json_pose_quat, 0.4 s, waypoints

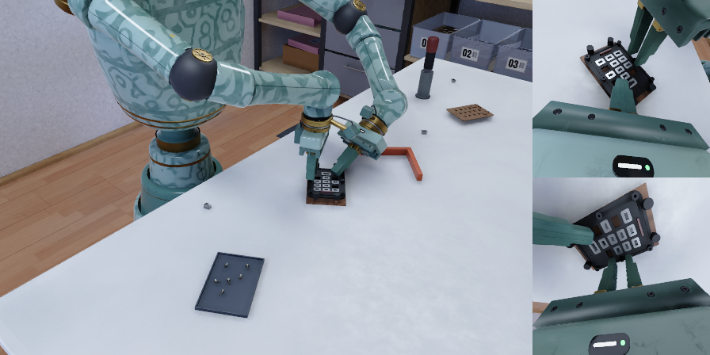R 442 41 802, -3 -1 -100, 42 -91 0, 16. L 473 104 791, -15 -80 -58, -98 18 0, 0. Base. Camera 1016 -773 1446, -55 62 -55, 75 66 0
{"right": {"position": [0.442, 0.041, 0.802], "rotation": [0.003, 0.976, 0.216, -0.015], "gripper": 0.016}, "left": {"position": [0.473, 0.104, 0.791], "rotation": [0.350, 0.569, -0.684, 0.292], "gripper": 0.000}, "base": [0.000, 0.000, 0.000]}

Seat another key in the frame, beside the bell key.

{"left": {"position": [0.473, 0.104, 0.786]}}
